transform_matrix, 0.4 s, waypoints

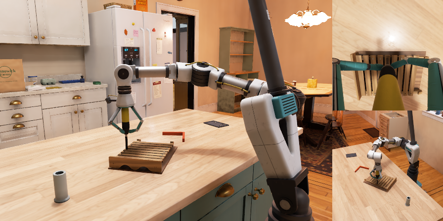R 670 172 95, 0 -1 -100, 1 -100 1, 20, tips 0 -17 166, 17 6 166, -11 9 166. Base. Camera -239 854 446, 68 -70 -20, -72 -69 -1
matrix: 1.000 0.006 0.000 0.670 0.006 -1.000 -0.008 0.172 0.000 0.008 -1.000 0.095; gripper: 0.020; thumb: 0.000 -0.017 0.166; index: 0.017 0.006 0.166; middle: -0.011 0.009 0.166
base: 0.000 0.000 0.000

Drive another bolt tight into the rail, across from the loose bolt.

matrix: 1.000 0.006 -0.001 0.670 0.006 -1.000 -0.008 0.172 -0.001 0.008 -1.000 0.095; gripper: 0.005; thumb: 0.000 0.003 0.153; index: -0.011 -0.009 0.143; middle: 0.006 -0.004 0.151
